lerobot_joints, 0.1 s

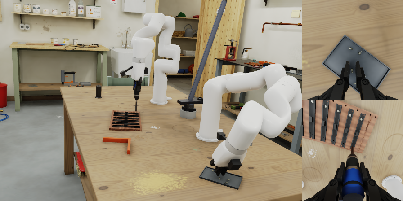R joints 57 -14 -11 140 -4 55 48, 329 -64 182, 0 -1 -100, 0 -100 1, 31. L joints 52 -70 -102 107 -50 92 -129, 242 703 45, -9 -49 -87, -98 18 0, 13. Camera 874 1490 560, -37 -89 -27, -93 36 7
{"right_j1.pos": 56.8, "right_j2.pos": -14.3, "right_j3.pos": -11.4, "right_j4.pos": 139.5, "right_j5.pos": -4.1, "right_j6.pos": 54.8, "right_j7.pos": 48.1, "right_grip.pos": 35, "left_j1.pos": 52.2, "left_j2.pos": -70.2, "left_j3.pos": -101.6, "left_j4.pos": 106.7, "left_j5.pos": -50.0, "left_j6.pos": 92.4, "left_j7.pos": -128.9, "left_grip.pos": 15}

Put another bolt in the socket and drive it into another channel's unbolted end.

{"right_j1.pos": 56.7, "right_j2.pos": -14.0, "right_j3.pos": -11.4, "right_j4.pos": 140.2, "right_j5.pos": -4.1, "right_j6.pos": 53.9, "right_j7.pos": 48.0, "right_grip.pos": 0, "left_j1.pos": 51.5, "left_j2.pos": -70.7, "left_j3.pos": -102.1, "left_j4.pos": 107.5, "left_j5.pos": -50.1, "left_j6.pos": 90.8, "left_j7.pos": -126.9, "left_grip.pos": 15}
